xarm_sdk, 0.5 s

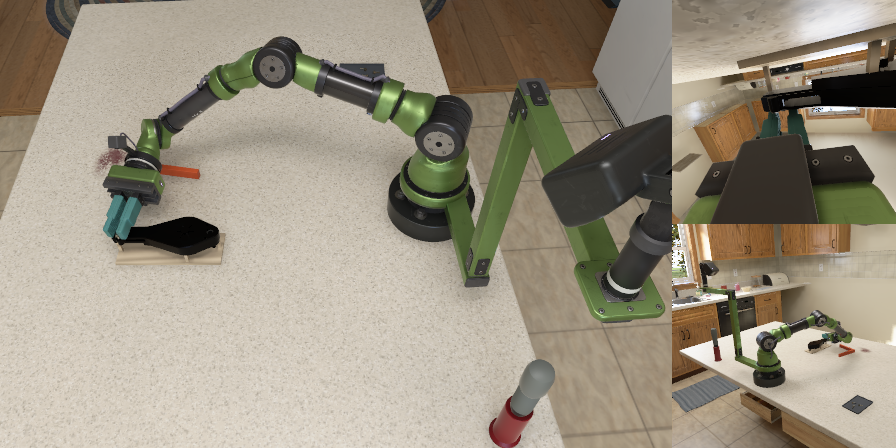R 592 65 72, 25 95 -19, -97 26 0, 14. Camera 249 765 891, -5 -64 -77, -100 8 0
arm.set_servo_cartesian([592.4, 65.3, 72.0, 179.9, 79.1, -105.0])
arm.set_gripper_position(130)

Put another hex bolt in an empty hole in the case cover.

arm.set_servo_cartesian([584.8, 55.5, 102.8, 181.0, 77.9, -103.0])
